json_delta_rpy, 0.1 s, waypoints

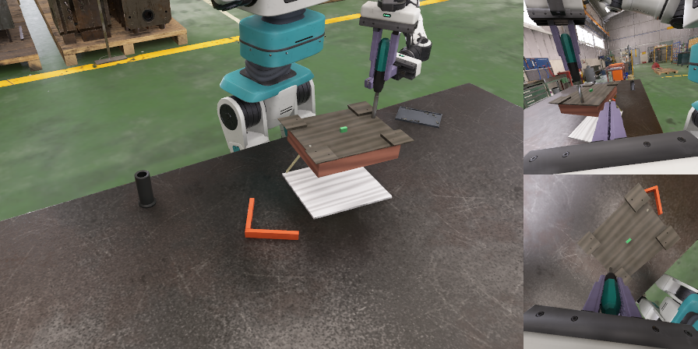R 502 -106 315, 0 0 -100, -95 -32 0, 27. L 399 11 214, 0 -99 -14, -100 0 0, 2. Base. Camera 1111 -1067 802, -60 54 -59, 67 74 0

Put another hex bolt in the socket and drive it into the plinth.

{"right": {"position": {"x": 0.1, "y": 0.1, "z": -0.8}, "rotation": {"roll": 0.0, "pitch": 0.0, "yaw": -11.9}, "grip": 0.00}, "left": {"position": {"x": 0.3, "y": 0.5, "z": 0.0}, "rotation": {"roll": 0.4, "pitch": 0.3, "yaw": -0.1}, "grip": 0.00}}
